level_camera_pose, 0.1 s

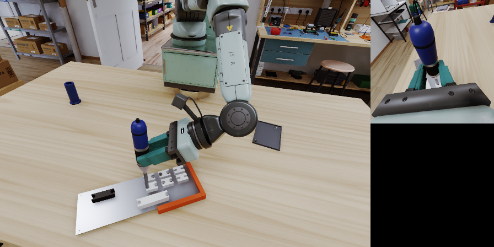R -82 337 315, -89 46 -2, -2 1 100, 32. Camera 1247, 2 61 79, 100 -3 0
R480584329411546498498501600032

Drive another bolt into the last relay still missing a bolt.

R480585329411546498498501600000
